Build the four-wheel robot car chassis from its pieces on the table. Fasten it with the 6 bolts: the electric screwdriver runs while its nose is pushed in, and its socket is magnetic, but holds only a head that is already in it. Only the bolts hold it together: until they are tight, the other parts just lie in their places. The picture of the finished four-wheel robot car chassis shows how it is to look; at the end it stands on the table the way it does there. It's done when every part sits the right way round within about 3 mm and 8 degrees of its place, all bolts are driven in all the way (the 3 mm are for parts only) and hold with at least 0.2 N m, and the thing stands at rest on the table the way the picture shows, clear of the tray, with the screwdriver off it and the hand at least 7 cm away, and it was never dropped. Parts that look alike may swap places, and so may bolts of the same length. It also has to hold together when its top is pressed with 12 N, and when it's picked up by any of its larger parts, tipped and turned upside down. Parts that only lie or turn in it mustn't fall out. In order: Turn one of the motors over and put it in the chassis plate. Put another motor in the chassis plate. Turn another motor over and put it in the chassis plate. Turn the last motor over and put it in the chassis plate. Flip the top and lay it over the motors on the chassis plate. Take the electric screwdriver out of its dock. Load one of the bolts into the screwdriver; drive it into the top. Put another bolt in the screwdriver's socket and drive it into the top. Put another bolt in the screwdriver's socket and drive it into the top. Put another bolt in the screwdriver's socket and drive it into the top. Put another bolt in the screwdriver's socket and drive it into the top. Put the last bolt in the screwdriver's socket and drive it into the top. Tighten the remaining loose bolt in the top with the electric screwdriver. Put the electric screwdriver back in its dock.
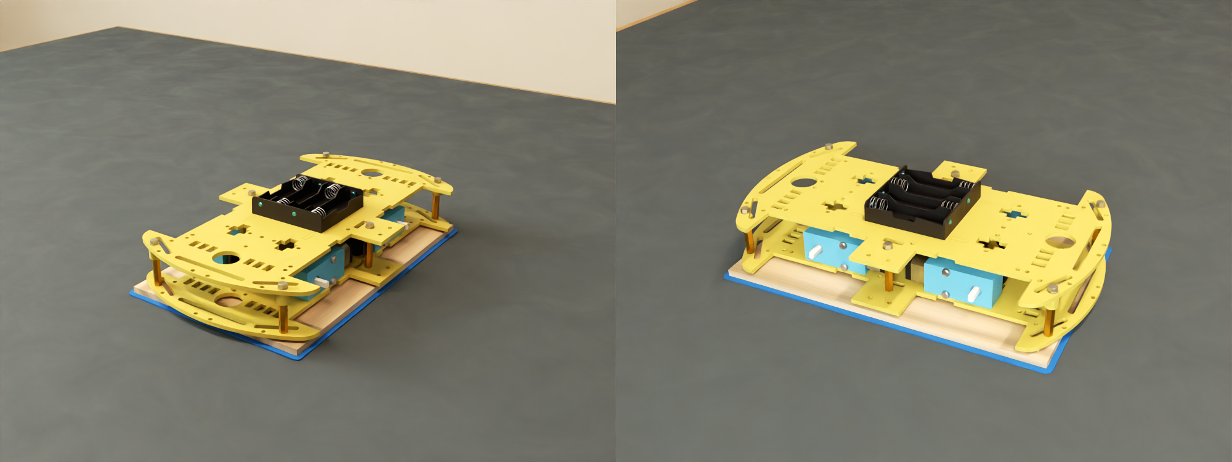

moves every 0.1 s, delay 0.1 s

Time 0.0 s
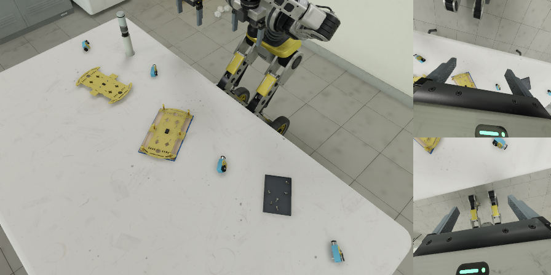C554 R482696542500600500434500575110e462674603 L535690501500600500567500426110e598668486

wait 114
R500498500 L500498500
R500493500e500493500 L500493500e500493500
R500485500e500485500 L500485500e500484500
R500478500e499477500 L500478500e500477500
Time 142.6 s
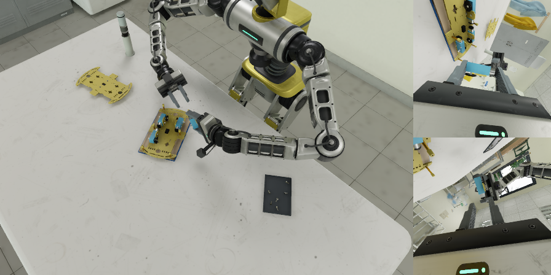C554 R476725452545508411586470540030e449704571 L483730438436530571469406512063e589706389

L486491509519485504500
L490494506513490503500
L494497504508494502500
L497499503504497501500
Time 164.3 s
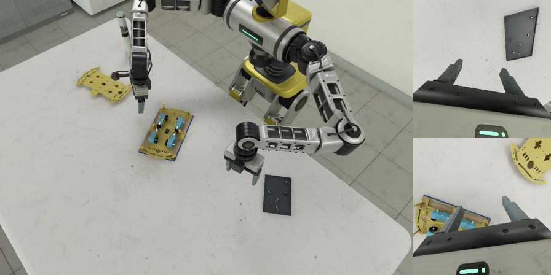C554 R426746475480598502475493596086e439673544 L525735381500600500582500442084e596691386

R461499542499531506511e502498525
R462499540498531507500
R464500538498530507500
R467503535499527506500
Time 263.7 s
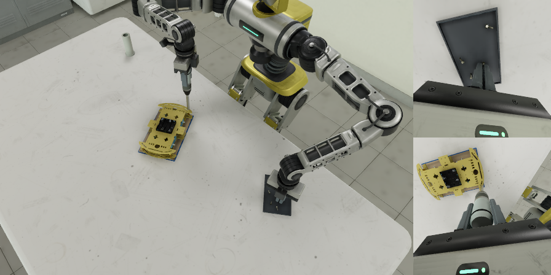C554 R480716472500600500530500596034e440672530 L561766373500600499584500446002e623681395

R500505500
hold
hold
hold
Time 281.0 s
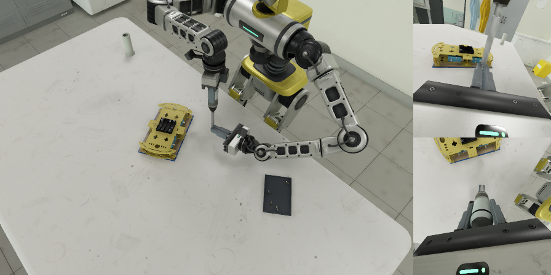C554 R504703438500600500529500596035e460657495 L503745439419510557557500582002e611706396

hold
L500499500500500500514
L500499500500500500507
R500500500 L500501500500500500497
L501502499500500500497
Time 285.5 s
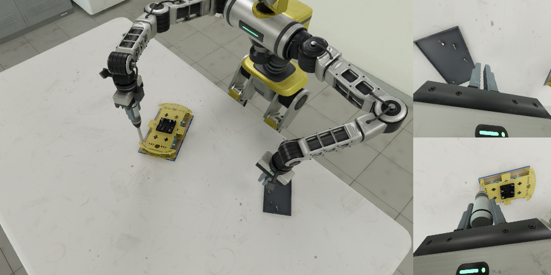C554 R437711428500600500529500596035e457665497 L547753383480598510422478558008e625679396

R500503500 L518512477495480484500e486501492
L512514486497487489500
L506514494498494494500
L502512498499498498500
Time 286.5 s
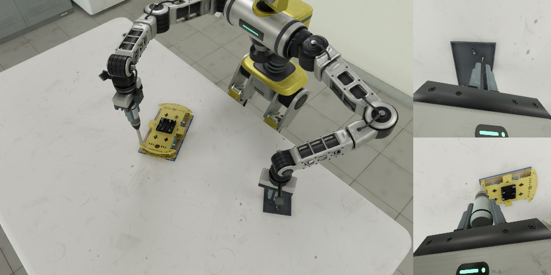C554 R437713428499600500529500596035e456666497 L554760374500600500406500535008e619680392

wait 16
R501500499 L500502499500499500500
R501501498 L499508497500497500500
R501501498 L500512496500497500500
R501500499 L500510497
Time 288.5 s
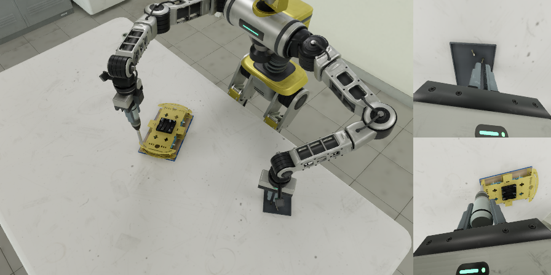C554 R437713427499600500529500596035e457666496 L554763373501600500405501533008e618681392

R501500500 L500507500
R501502500 L501505500
R501503500 L501504500
hold
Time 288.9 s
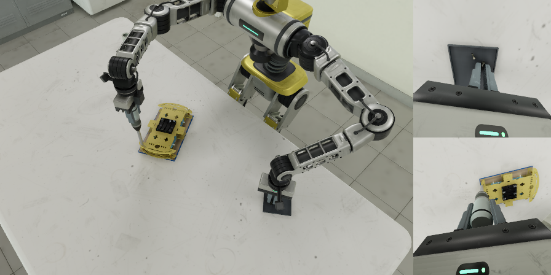C554 R437714427499600500529500596035e457666496 L554766373501600500405501532008e617682392

R500500500 L500501500
L500501500500499500497
hold
L501501500500500500500
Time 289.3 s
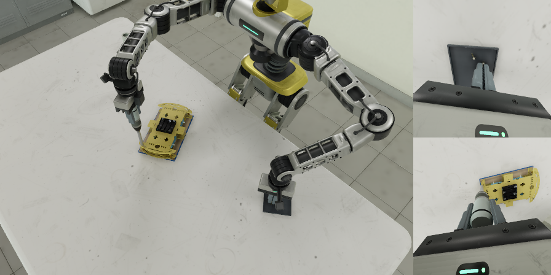C554 R437715427499600500529500596035e457666496 L554766373501600500405501532002e617682392

hold
hold
hold
hold
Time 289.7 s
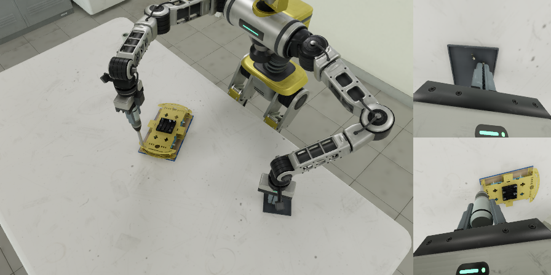C554 R437715427499600500529500596035e457666496 L554766373500600500405500532002e617682392

hold
hold
hold
hold
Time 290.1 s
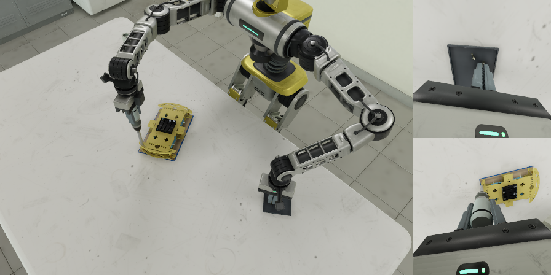C554 R437715427499600500529500596035e457666496 L554766373500600500405500532002e617682392

hold
hold
R500502500
R500505500
R500508500
R500508500
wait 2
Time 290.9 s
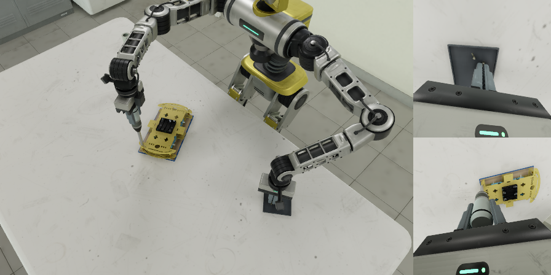C554 R437716427499600500529500596035e457667496 L554766373500600500405500532002e617682392

hold
hold
hold
hold
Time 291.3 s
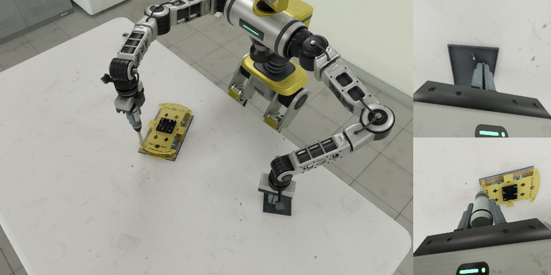C554 R437716427499600500529500596035e457667496 L554766373500600500405500532002e617682392

R500506499
hold
R500507499 L500498499
L500495499
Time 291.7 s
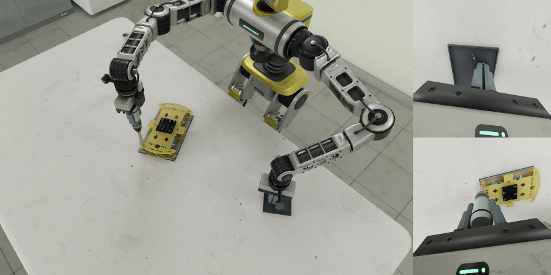C554 R437716427499600500529500596035e457667496 L554766373500600500405500532002e617682392

L498489499
L498484500
L497480500501501501500
L494480502501504503500
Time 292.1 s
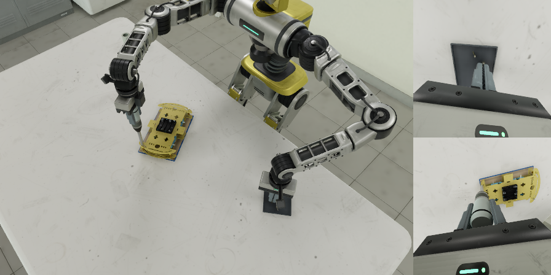C554 R437716427499600500529500596035e457667496 L554761373500600500405500532002e618681392

L489481509502509507500
L484484518504514511500
L476489528505521517500
L471493535506527522500
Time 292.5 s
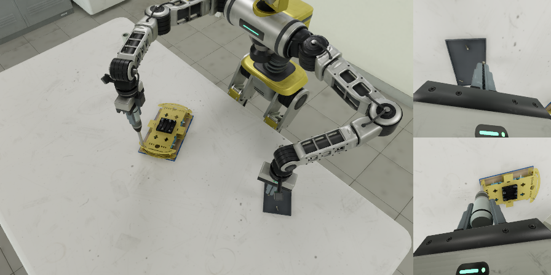C554 R437716427499600500529500596035e457667496 L550753377491599504411490543002e621679394

L469495540506530525500
L468496542504531527500
L467496542502530530500
L467495540500528531500
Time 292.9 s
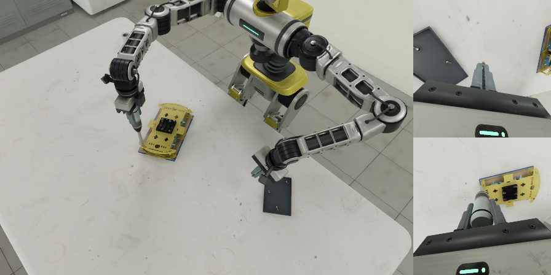C554 R437716427499600500529500596035e457667496 L535750396459588525452456576002e625679396

L469494538497525532500
L471495538496522532500
R499507500 L473496535494519531500
L474496532493517530500
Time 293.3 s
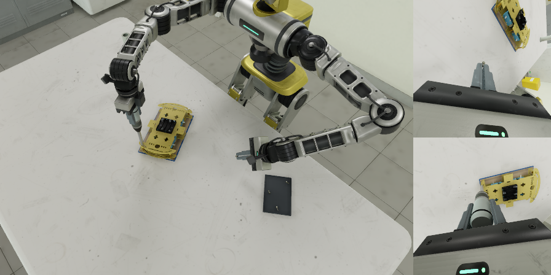C554 R437716427499600500529500596035e457667496 L524748411437567540499448586002e624681395

L475494531492515531500e493525500
L476494531491512531500
L476494531491510532500
L476494530491509531500
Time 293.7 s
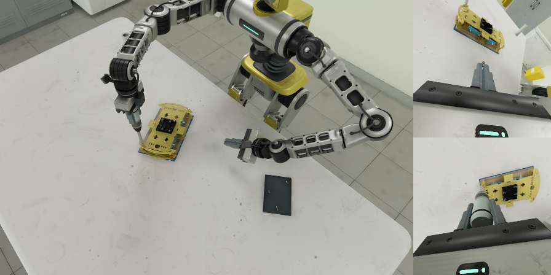C554 R437716427499600500529500596035e457667496 L514746425423540550538466586002e620691395

R500508499 L478495527491508528500
L483496520493506521500
L489497513496504514500
L495499506498502507500
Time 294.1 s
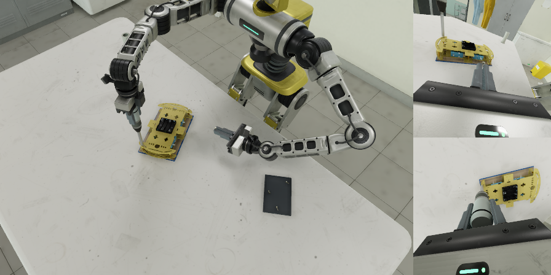C554 R437716427499600500529500596035e457667496 L505744436418514556556495583002e616708399

hold
hold
hold
R500507500
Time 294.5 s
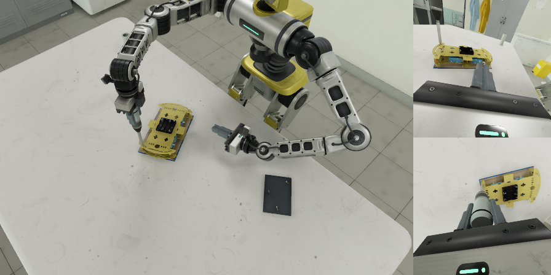C554 R437716427499600500529500596035e457667496 L504743438419509557558500582002e615710401

R500505500
R500500500
R501497499
R500499499
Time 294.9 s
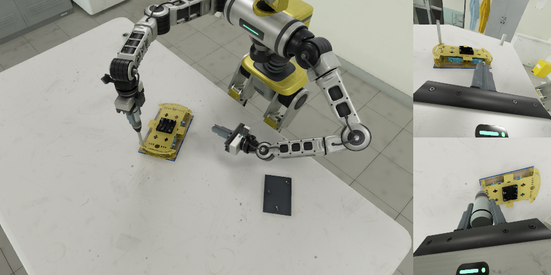C554 R437715427499600500529500596035e457667496 L504743438419510557558500582002e615710401

hold
hold
hold
hold
hold
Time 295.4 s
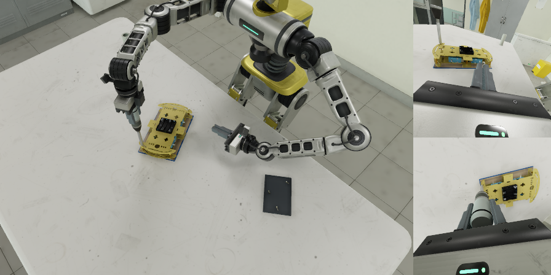C554 R437715427499600501529500596035e457667496 L504743438419510557558500582002e615710401

hold
R500501500
R500502499
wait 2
R500502500
hold
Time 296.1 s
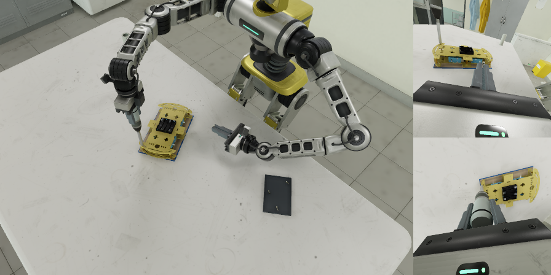C554 R437715427499600501529500596035e457667496 L504743438419510557558500582002e615710401

hold
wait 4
R500503499
R500504499
R500505499
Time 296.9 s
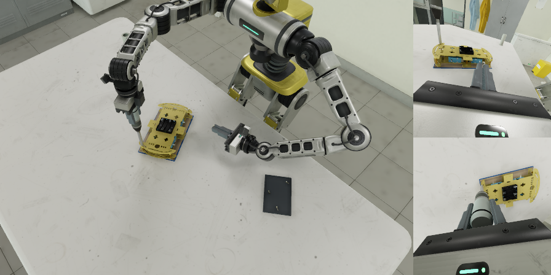C554 R437715427499600501529500596035e457667496 L504743438419510557558500582002e615710401

R500505500
R500505500
R500506499
hold
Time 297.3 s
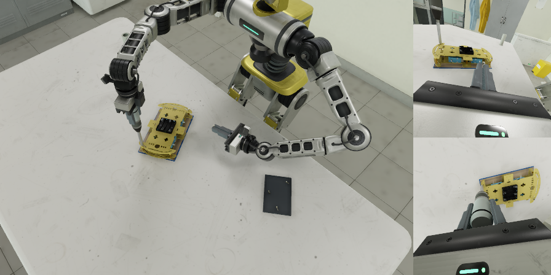C554 R437716427499600500529500596035e457667496 L504743438419510557558500582002e615710401

R500505499
R500505500
R500506500
hold
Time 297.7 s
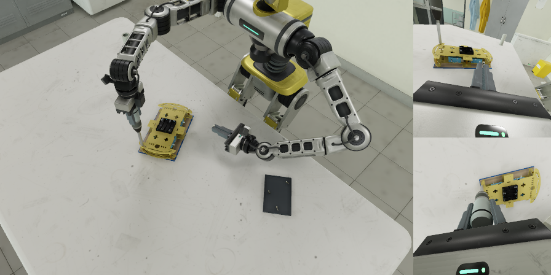C554 R437716427499600500529500596035e457667496 L504743438419510557558500582002e615710401

hold
hold
hold
hold
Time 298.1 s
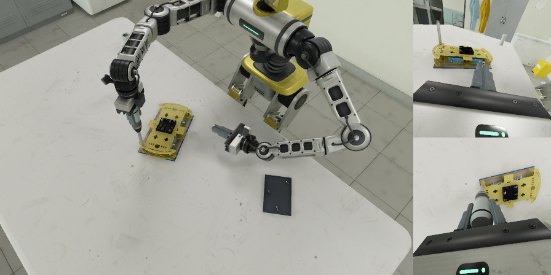C554 R437716427499600500529500596035e457667496 L504743438419510557558500582002e615710401

hold
hold
hold
R500504499
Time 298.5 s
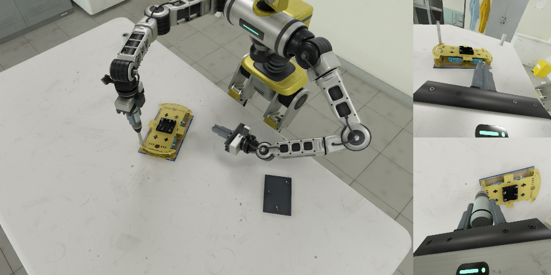C554 R437717427499600500529500596035e457667496 L504743438419510557558500582002e615710401

R500503499
R500502499
R500502499
R500502499
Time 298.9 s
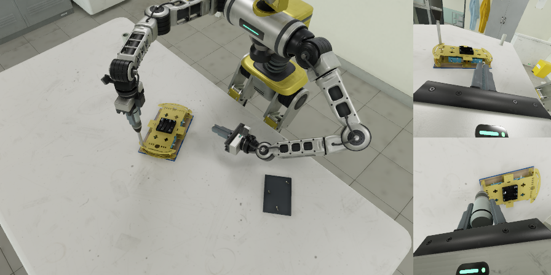C554 R437716427499600501529500596035e457667496 L504743438419510557558500582002e615710401

R500501500
hold
hold
R500502499
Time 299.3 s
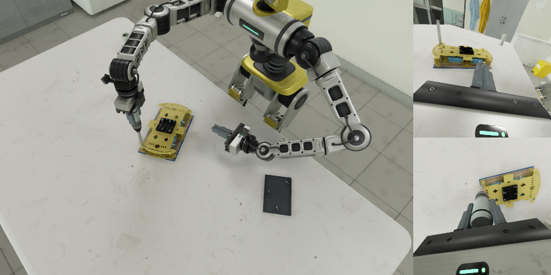C554 R437716427499600500529500596035e457667496 L504743438419510557558500582002e615710401

hold
hold
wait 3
R500503500
R500505500
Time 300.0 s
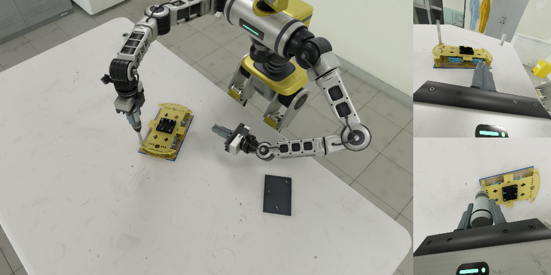C554 R437716427499600501529500596035e457667496 L504743438419510557558500582002e615710401

R500505499
R500505499
R500505499
hold
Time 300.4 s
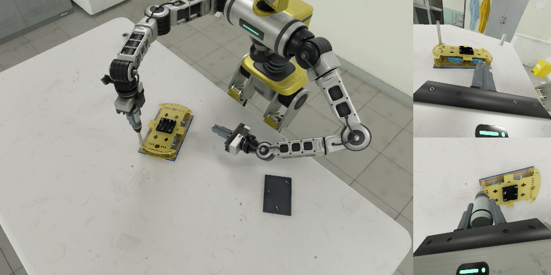C554 R437717427499600501529500596035e457667496 L504743438419510557558500582002e615710401

R500505500
R500506499
hold
R500506499
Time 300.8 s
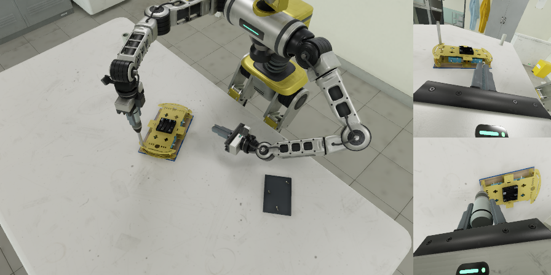C554 R437717427499600500529500596035e457667496 L504743438419510557558500582002e615710401

hold
L499500500
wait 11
R500507499
hold
hold
hold
hold
hold
R500505499
R500503499
R500500499
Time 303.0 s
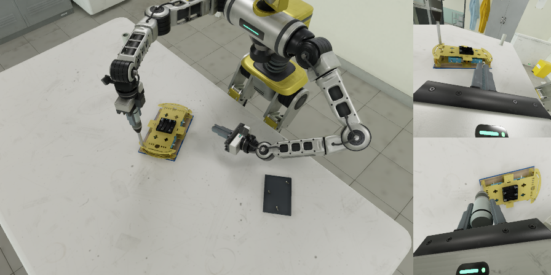C554 R437717427499600500529500596035e457668496 L504743438419510557558500582002e615710401

R500496499
R500494499
R501493499
R501491500
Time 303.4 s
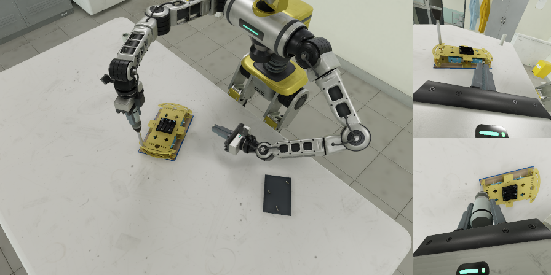C554 R437716427499600501529499596035e457667496 L504743438419510557558500582002e615710401

hold
hold
hold
hold
